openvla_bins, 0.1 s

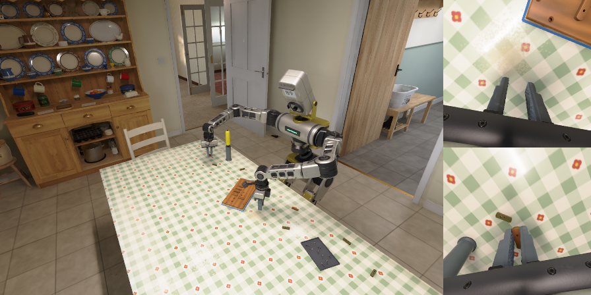R -83 53 1709, 4 88 48, -98 12 -14, 11. L 207 307 1269, 5 88 47, 36 -46 81, 28. Base. Camera 936, -5 -88 -47

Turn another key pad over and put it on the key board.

134 132 112 129 149 140 1 140 133 116 128 123 126 65 128 128 128
